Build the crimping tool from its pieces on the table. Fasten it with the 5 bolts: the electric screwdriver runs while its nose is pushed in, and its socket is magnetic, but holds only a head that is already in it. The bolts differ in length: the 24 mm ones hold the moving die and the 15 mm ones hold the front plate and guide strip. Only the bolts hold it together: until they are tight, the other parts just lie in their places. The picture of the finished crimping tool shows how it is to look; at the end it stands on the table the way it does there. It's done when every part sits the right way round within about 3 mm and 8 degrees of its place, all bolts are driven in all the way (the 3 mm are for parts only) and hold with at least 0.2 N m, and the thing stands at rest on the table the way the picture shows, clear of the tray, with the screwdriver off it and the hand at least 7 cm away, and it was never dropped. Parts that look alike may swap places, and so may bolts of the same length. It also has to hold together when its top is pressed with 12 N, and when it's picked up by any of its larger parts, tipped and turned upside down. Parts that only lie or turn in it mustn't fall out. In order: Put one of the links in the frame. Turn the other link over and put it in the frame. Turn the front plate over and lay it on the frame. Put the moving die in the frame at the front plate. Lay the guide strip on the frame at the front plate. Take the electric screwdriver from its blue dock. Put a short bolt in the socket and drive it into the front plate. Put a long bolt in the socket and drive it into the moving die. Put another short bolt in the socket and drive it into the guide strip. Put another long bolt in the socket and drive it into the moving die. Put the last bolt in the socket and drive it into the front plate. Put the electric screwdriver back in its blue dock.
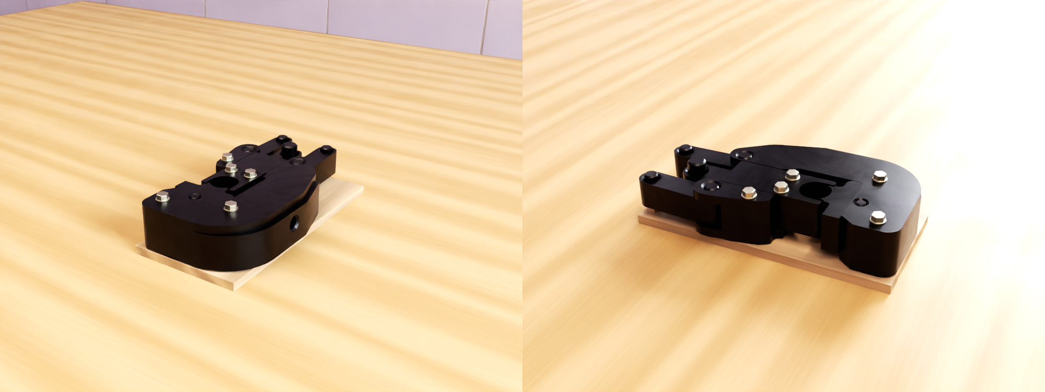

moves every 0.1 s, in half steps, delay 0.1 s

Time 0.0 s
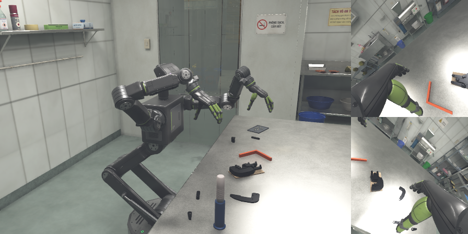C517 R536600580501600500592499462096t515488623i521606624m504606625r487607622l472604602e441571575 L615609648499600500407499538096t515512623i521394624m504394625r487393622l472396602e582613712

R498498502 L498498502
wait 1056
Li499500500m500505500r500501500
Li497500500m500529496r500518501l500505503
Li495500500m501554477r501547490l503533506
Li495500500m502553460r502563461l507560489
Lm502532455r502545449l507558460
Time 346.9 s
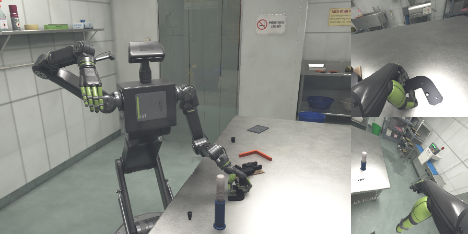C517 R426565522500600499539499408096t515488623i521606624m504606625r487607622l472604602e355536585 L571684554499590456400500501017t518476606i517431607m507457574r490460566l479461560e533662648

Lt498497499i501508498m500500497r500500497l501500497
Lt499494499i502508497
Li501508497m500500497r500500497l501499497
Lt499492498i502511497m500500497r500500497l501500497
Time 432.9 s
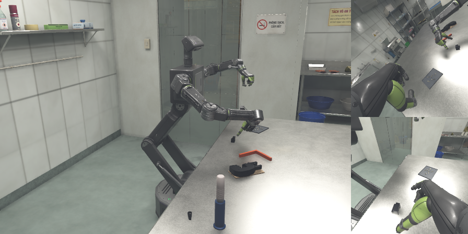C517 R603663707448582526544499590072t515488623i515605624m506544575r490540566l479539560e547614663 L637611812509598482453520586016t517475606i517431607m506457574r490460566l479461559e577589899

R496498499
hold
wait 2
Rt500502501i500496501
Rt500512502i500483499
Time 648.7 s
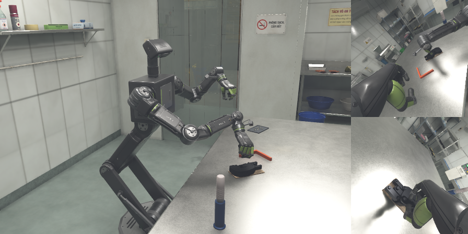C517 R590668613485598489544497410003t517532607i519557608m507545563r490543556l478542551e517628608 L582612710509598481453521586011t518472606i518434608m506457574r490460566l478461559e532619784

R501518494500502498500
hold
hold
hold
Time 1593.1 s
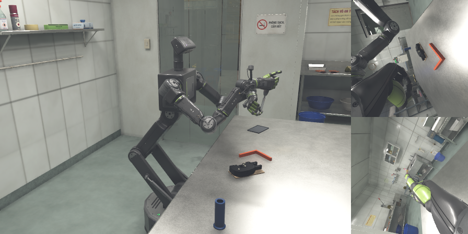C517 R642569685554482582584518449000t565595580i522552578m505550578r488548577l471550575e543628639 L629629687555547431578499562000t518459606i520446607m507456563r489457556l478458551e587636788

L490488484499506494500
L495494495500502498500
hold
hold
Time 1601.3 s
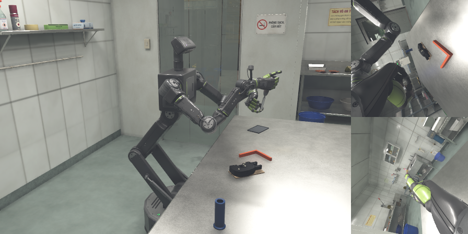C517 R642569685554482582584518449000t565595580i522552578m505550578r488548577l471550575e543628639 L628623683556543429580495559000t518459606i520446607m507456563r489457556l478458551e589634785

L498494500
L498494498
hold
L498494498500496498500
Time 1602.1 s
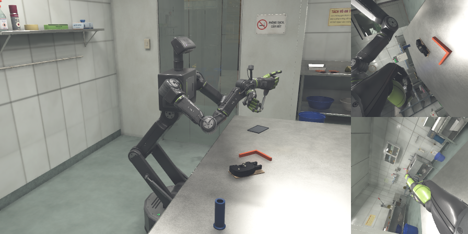C517 R642569685554482583584518449000t565595580i522552578m505550578r488548577l471550575e544628639 L629622683565541437572491568000t519459606i520446607m507456563r489457556l478458551e588635786

L498496498501478496500
L498496498503478495500
L496496499503480495500t502487493
L496496499503480493500
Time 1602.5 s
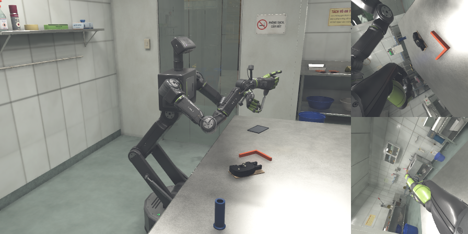C517 R642569685554482583584518449000t565595580i522552578m505550578r488548577l471550575e544628639 L629622683576540448560488579000t519459606i520446607m507456563r489457556l478458551e587637784

L496496499503480493500
L498496498501484496500
hold
hold
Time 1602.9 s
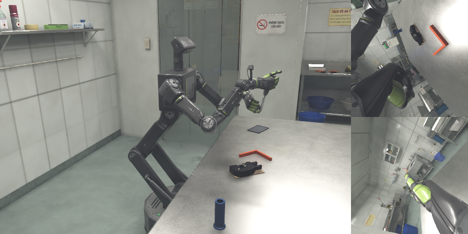C517 R641569685554482583584518449000t565595580i522552578m505550578r488548577l471550575e544628639 L629622683582538457551485585000t519459606i520446608m507456563r489457556l478458551e585639782

hold
hold
hold
hold
hold
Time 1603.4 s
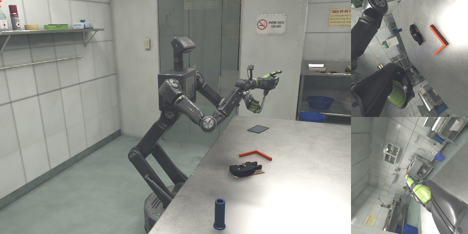C517 R642569685554482583584518449000t565595580i522552578m505550578r488548577l471550575e544628639 L629622683582538457551485585000t519459606i520446608m507456563r489457556l478458551e585639782

hold
hold
hold
hold
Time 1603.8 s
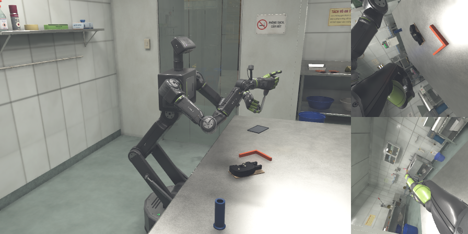C517 R642569685554482583584518449000t565595580i522552578m505550578r488548577l471550575e544628639 L629622683582538457551485585000t519459606i520446608m507456563r489457556l478458551e585639782

hold
hold
hold
hold
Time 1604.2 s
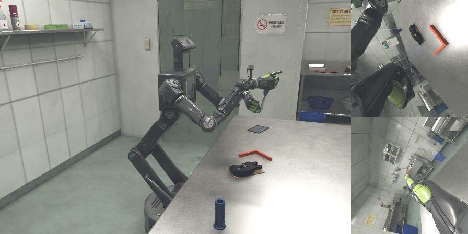C517 R642569685554482583584518449000t565595580i522552578m505550578r488548577l471550575e544628639 L629622683582538457551485585000t519459606i520446608m507456563r489457556l478458551e585639782

hold
hold
hold
hold
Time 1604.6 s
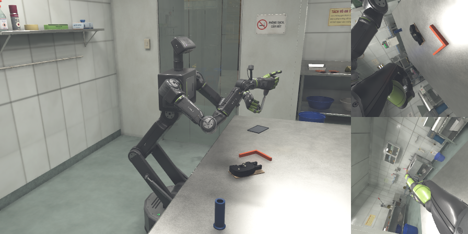C517 R642569685554482583584518449000t565595580i522552578m505550578r488548577l471550575e544628639 L629622683582538457551485585000t519459606i520446608m507456563r489457556l478458551e585639782

hold
hold
hold
hold
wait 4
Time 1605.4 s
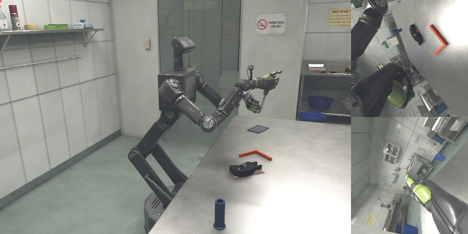C517 R642569685554482583584518449000t565595580i522552578m505550578r488548577l471550575e544628639 L629622683582538457551485585000t519459606i520446608m507456563r489457556l478458551e585639782

hold
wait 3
L496496501
L495498497
L493498495502496500500
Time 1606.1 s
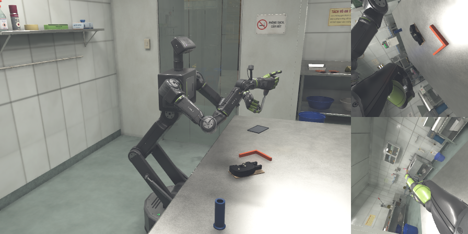C517 R642569685554482583584518449000t565595580i522552578m505550578r488548577l471550575e544628639 L629622683582538457551485585000t519459606i520446608m507456563r489457556l478458551e585639782

L493498495502488498500
L495498497503480495500
L495498497503478495500
L496498499503480495500
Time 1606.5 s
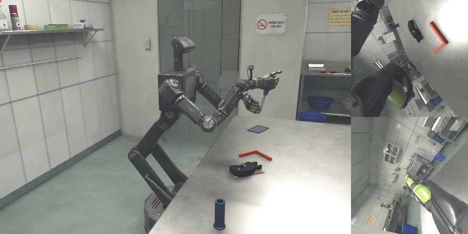C517 R642569685554482583584518449000t565595580i522552578m505550578r488548576l471550575e544628639 L629622682588537468540482590000t519459606i520446608m507456563r489457556l478458551e584640777

L496498501503480495500
L496498501503478493500
L498498498503478493500e500500484
L498498500501480496500e512488491
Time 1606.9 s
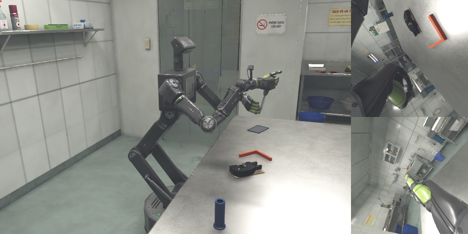C517 R641569685554482583584518449000t565595580i522552578m505550578r488548576l471550575e543628639 L629622683593533483525479595000t519459606i520446608m507456563r489457556l478458551e582641772

L501498504503480495500e519482494
L501498504501484496500t501488492e515486495
hold
L498496502500498500500
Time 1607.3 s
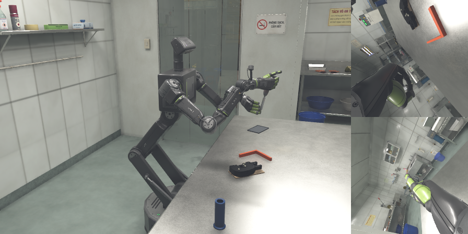C517 R642569685554482582584518449000t565595580i522552578m505550578r488548577l471550575e544628639 L629622683595531494514478597000t519459606i520446608m507456563r489457556l478458551e585639772

hold
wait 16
Lt500488492
hold
hold
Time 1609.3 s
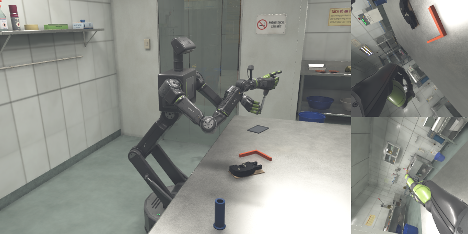C517 R642569685554482582584518449000t565595580i522552578m505550578r488548576l471550575e544628639 L629622683595531494514478597000t519459606i520446608m507456563r489457556l478458551e585639772

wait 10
L498500502
L499500504
hold
hold
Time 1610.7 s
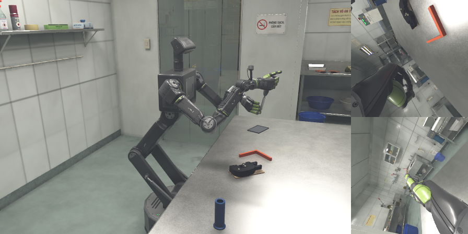C517 R642569685554482582584518449000t565595580i522552578m505550578r488548576l471550575e544628639 L629622684595531494514478597000t519459606i520446608m507456563r489457556l478458551e585639772

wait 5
L498496500
L498496500502494498500e505492495
L498496498503486495500e512484489
L498496498503480495500
